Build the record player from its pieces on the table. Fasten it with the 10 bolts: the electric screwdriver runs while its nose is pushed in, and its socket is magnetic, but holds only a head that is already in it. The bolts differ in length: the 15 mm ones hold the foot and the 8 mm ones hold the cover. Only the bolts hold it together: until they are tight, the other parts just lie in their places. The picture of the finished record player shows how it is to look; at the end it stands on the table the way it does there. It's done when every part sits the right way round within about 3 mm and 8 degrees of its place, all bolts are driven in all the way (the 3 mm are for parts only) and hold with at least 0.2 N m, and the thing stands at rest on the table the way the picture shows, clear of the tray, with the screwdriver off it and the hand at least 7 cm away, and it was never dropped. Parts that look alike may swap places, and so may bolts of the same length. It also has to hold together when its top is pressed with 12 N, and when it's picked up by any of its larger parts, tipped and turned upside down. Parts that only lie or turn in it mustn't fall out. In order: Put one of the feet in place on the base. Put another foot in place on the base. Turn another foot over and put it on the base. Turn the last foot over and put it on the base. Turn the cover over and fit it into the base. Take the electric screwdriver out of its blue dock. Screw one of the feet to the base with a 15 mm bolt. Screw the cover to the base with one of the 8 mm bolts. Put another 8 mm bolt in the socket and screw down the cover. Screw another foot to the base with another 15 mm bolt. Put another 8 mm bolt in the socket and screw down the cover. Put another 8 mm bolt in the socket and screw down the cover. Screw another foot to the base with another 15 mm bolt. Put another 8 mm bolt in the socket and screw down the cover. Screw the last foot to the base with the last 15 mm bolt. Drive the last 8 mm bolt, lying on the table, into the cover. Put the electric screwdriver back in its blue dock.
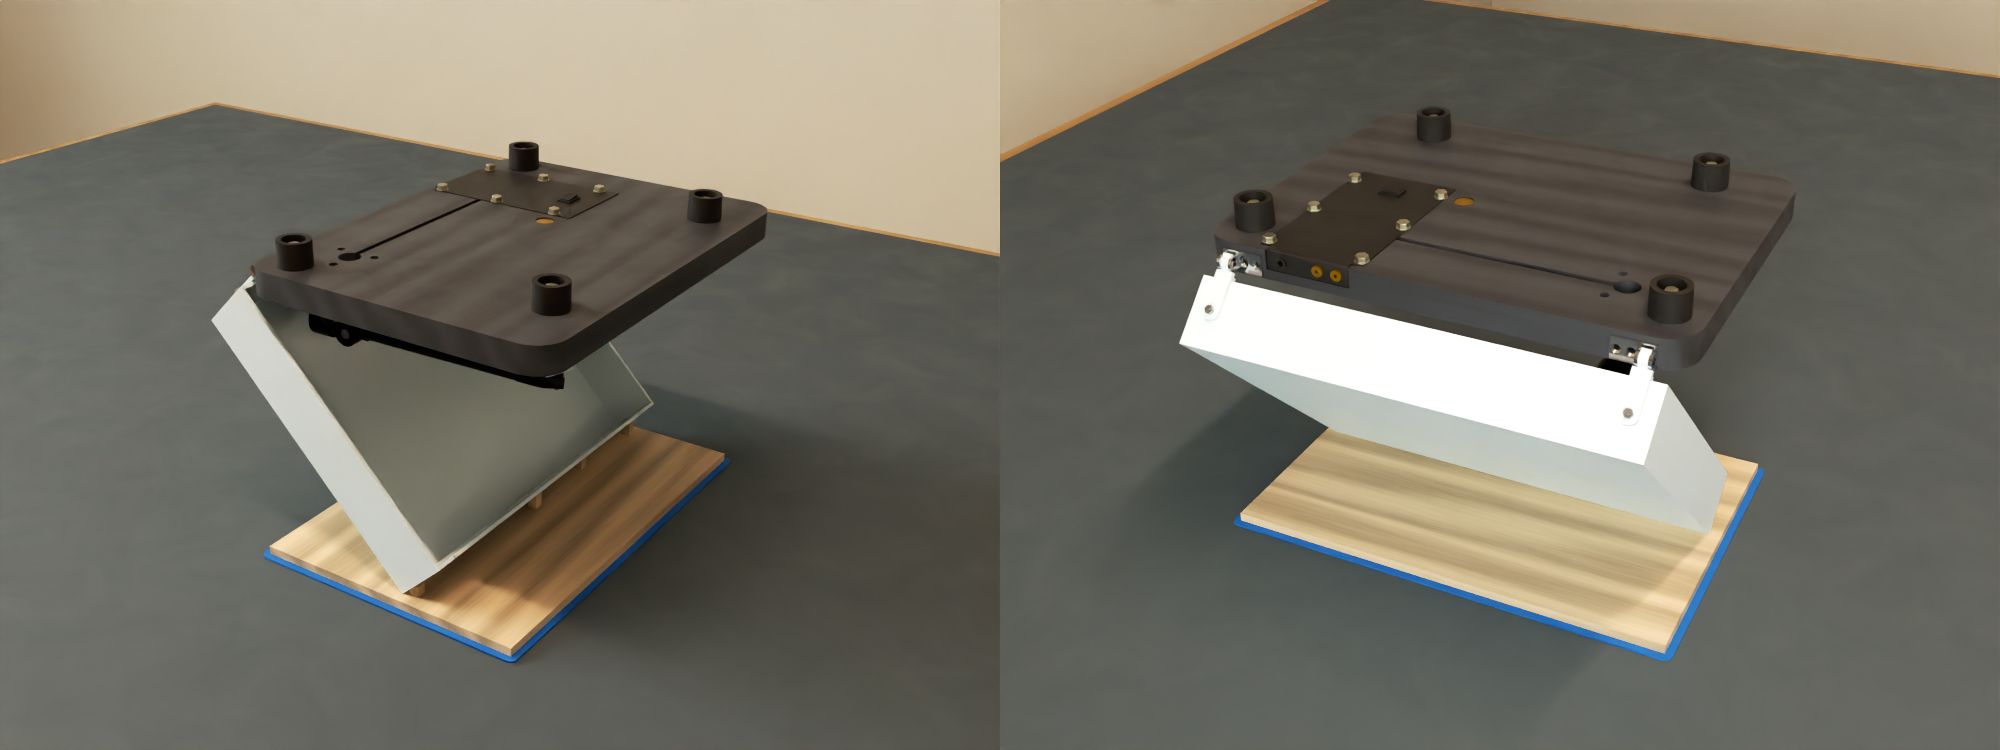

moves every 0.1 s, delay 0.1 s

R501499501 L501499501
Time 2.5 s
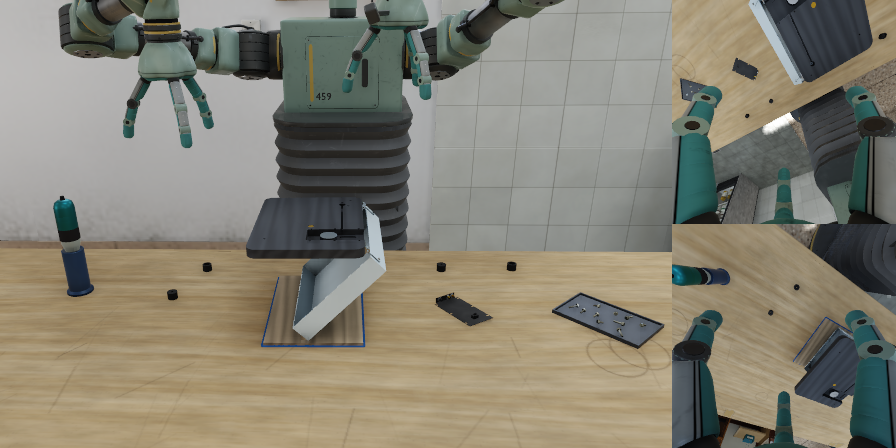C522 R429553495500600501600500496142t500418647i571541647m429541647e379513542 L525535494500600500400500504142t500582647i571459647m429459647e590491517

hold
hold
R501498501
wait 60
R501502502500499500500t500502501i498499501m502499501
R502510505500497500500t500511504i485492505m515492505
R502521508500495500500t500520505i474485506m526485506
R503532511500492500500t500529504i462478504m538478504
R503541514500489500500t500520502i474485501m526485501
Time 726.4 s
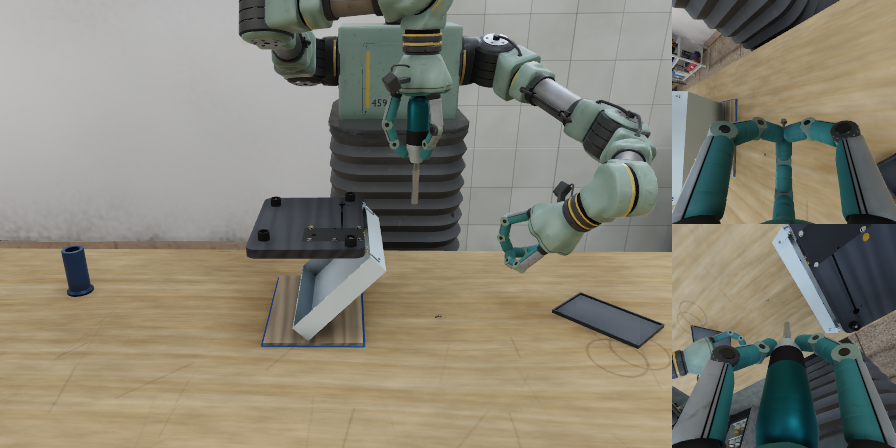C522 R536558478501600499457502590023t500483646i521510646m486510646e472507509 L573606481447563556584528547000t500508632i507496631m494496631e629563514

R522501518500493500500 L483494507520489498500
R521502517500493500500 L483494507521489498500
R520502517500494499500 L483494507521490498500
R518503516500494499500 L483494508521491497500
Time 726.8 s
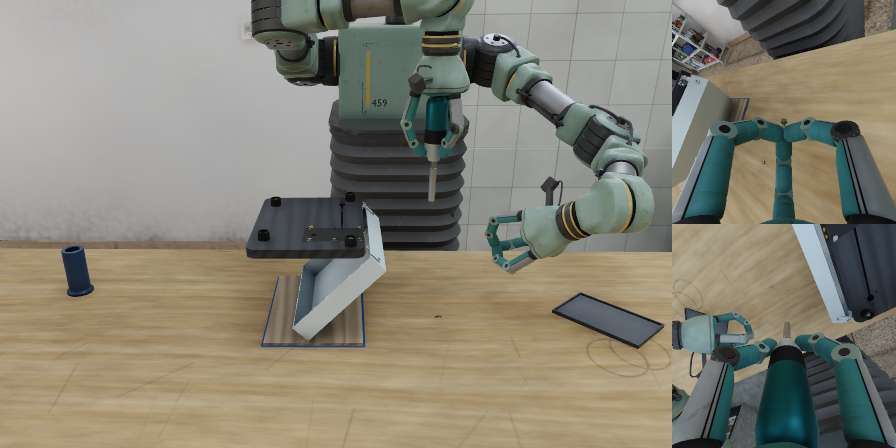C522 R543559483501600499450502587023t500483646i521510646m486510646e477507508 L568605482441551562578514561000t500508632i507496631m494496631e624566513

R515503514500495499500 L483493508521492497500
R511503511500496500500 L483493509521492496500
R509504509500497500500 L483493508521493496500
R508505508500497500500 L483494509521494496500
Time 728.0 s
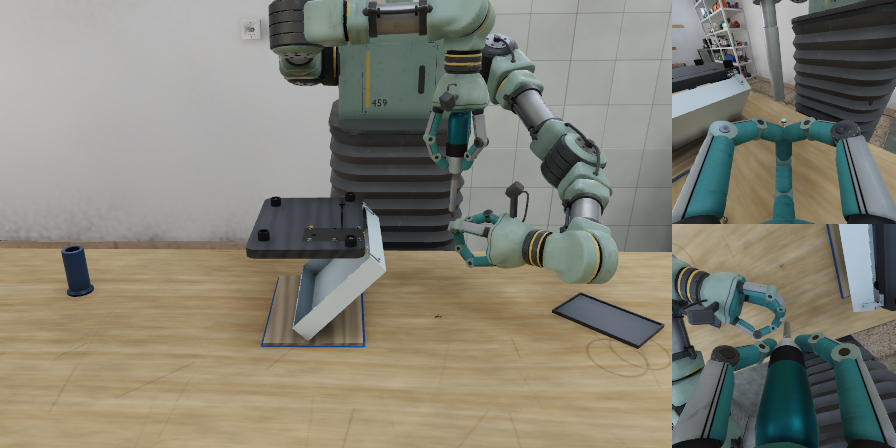C522 R552567490502600499443502582023t500483646i521510646m486510646e483512507 L552599488432508573562455564000t500508632i507496631m494496631e610575512

hold
hold
hold
hold
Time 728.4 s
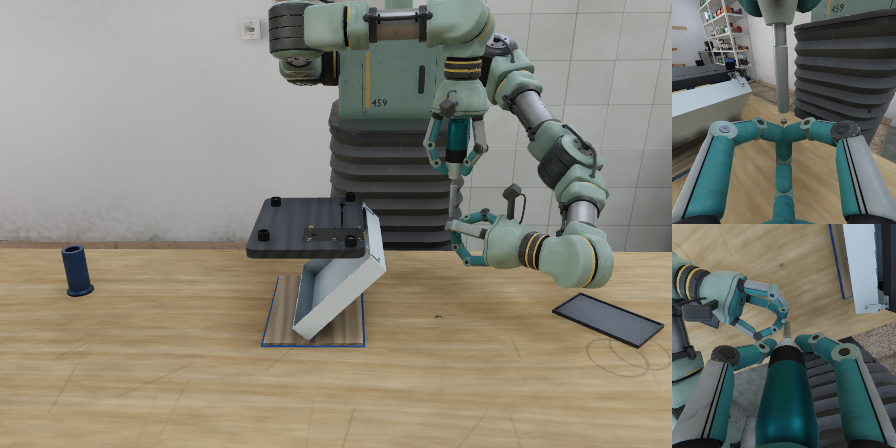C522 R552569490501600499442501582023t500483646i521510646m486510646e483513507 L551599489432506573563454563000t500508632i507496631m494496631e609575512

hold
L499498503500500499500
hold
hold
hold
hold
Ri467482477
Rm530482475
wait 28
R499498501500497500500
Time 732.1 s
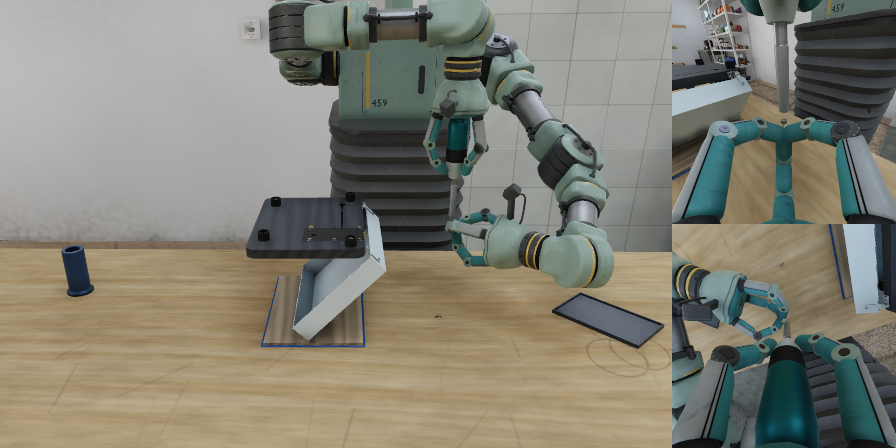C522 R552569490502600499442501582023t500483646i521510646m486510646e483513507 L552599489432507573562453563000t500508632i507496631m494496631e609575512

R500498500501491500500
R500499499501485500500
R501499498501482499500
R501499498501481499500
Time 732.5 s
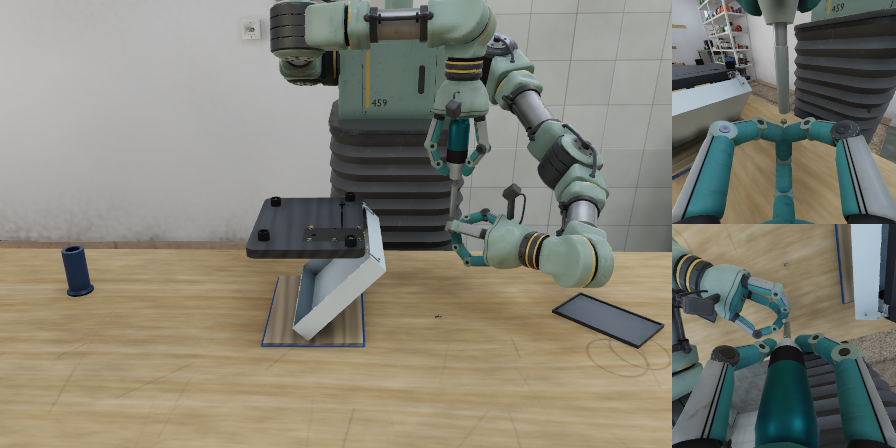C522 R553569489502600501431501573023t500483646i521510646m486510646e483513507 L552599489432507573562453563000t500508632i507496631m494496631e609575512

R501499498501481500500i467481477
R501499499501481500500 L498497503
R500499499501482500500
R500499500501484499500
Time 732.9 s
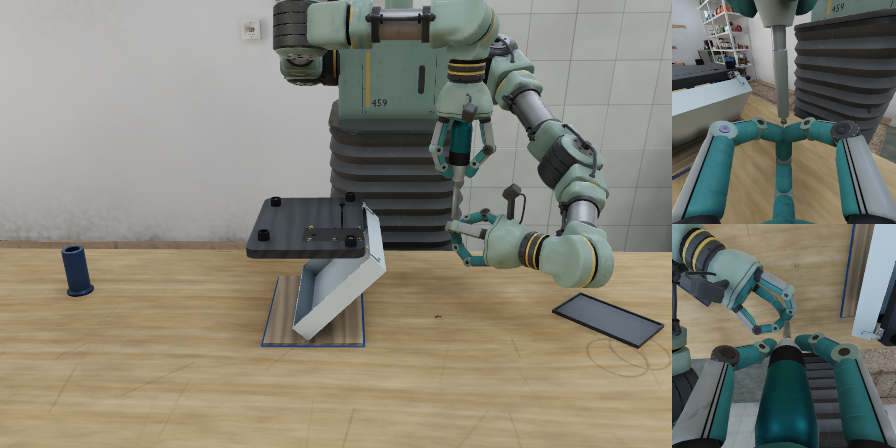C522 R553570488502600503417500555023t500483646i521510646m486510646e485512507 L551599488432507573562453563000t500508632i507496631m494496631e609575512

R499500500501485500500 L499497504
R499501501501485500500
R499501501501484500500
R499500501500499500500e501507498
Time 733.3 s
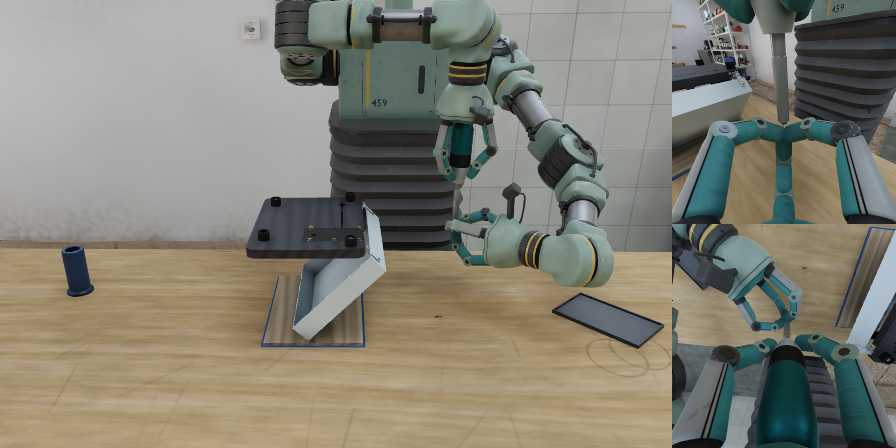C522 R553571488501600504408499539023t500483646i521510646m486510646e485512507 L552599489432507573562453563000t500508631i507496631m494496631e610575512

R499499502499523500500 L499498503
R499499503498545501500
R499499503497555501500
R500499502497558501500
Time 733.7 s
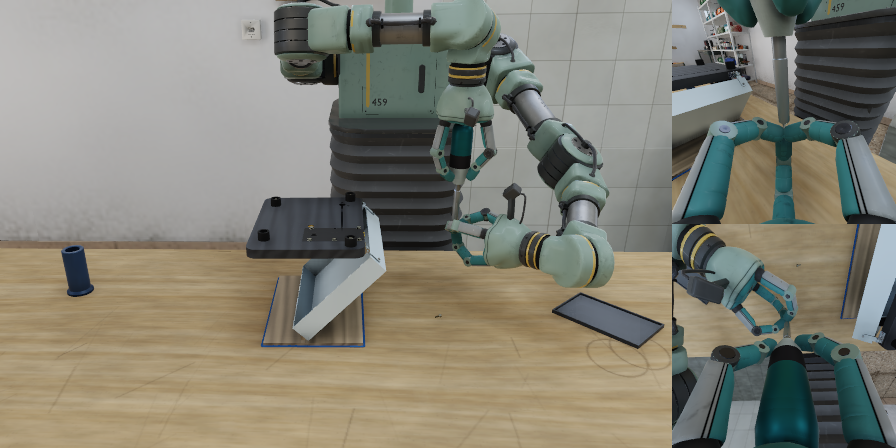C522 R553571488501600502429500571023t500483646i521510646m486510646e485515506 L552599488432507573562453563000t500508631i507496631m494496631e609574512

R500499501497558501500
R500498500497558502500t500526485
R500499500497558502500
R500499501497557502500
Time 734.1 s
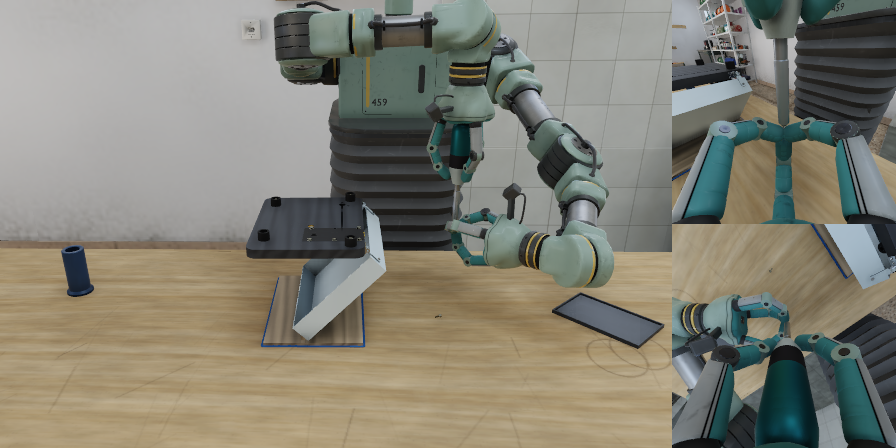C522 R554571487499600498491502600023t500483646i521510646m486510646e486516506 L552599488432507573562453563000t500508631i507496631m494496631e609574512

R500500501497555502500e509510499 Lm503502498
R500499502498545502500
R499499501499531502500
R499497501500511501500 Lt500498499
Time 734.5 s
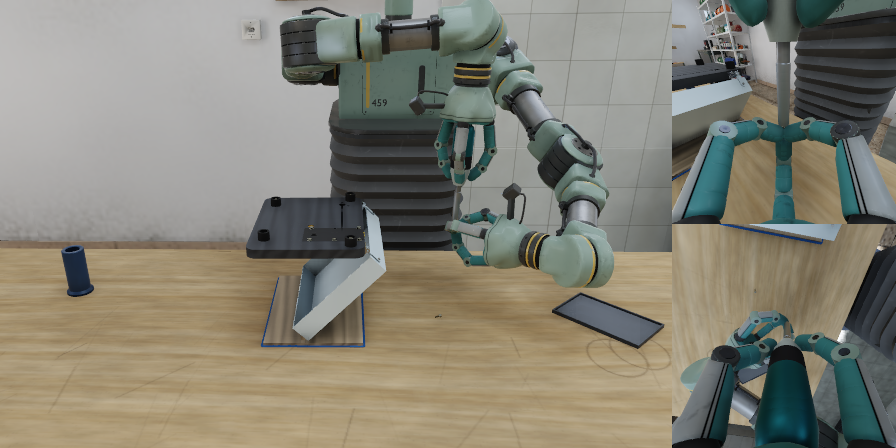C522 R554572487495600497545505589023t500483646i521510646m486510646e488519506 L552599488432507573562453563000t500508631i507496631m494496631e609575512

R499496501501492500500
R499496502501478499500
R498495501502472499500
R498496501502465499500t500526484 Li496502498
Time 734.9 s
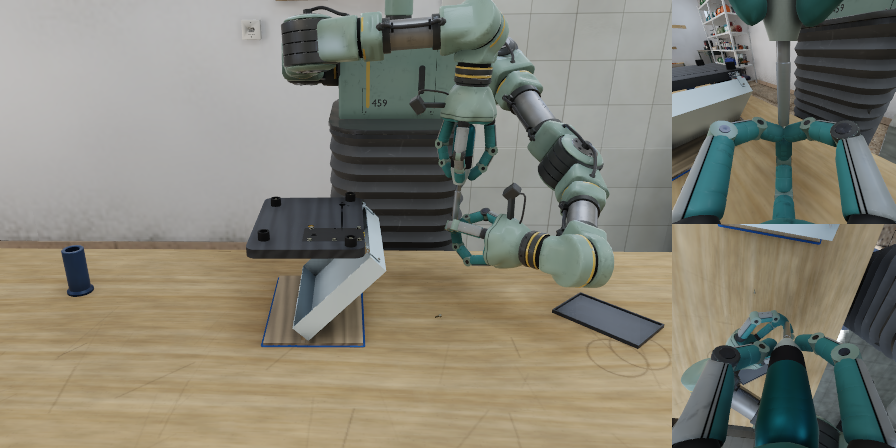C522 R554571487496600497530504595023t500483646i521510646m486510646e488518506 L552599488432507573562453563000t500508632i507496632m494496631e609575512

R498497501503456499500
R499499501503447498500
R499499501504443498500
R498499500504442498500
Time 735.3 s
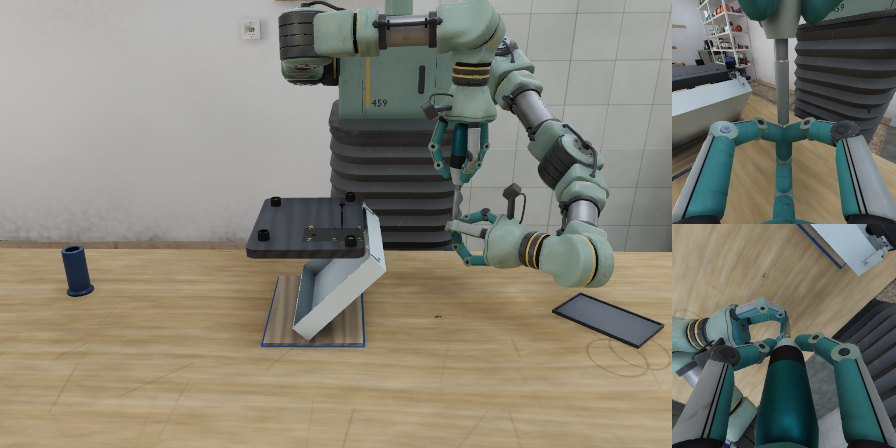C522 R554571487499600501465499594023t500483646i521510646m486510646e487515506 L552599488432507573562453563000t500508632i507496632m494496631e609575512

R498498501504442498500e499498500
R498498501504442497500 Le494501500
R499498502504442497500
R499499502504443498500
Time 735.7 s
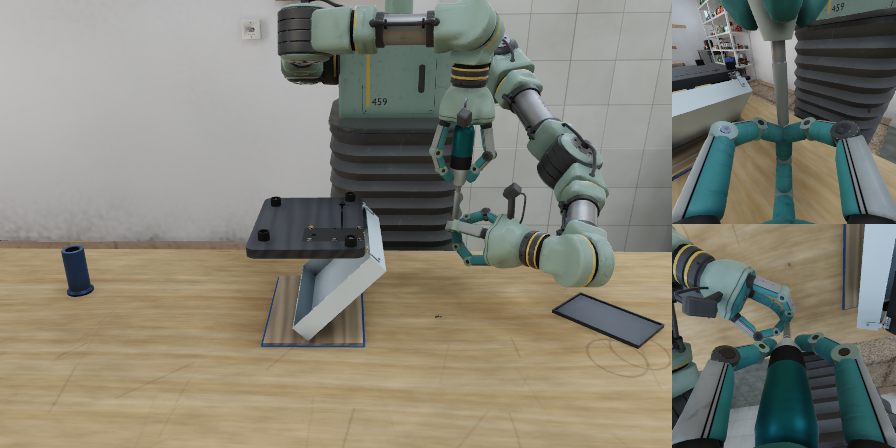C522 R554571487500600505418497557023t500483646i521510646m486510646e486514506 L552599488432507573562453563000t500508632i507496632m494496631e609575512

R500498501503445498500
R500498501503449498500
R499499501503454498500
R499499502503462498500
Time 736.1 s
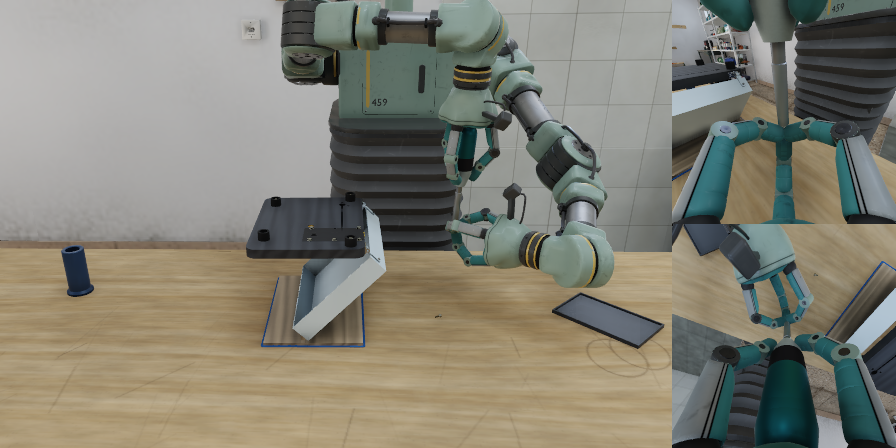C522 R554572487498600509400498499023t500483646i521510646m486510646e489511507 L552599488432507573562453563000t500508632i506496632m494496631e609576512

R499499502502471498500
R499498502501482499500
R499496501
R499493501500497500500
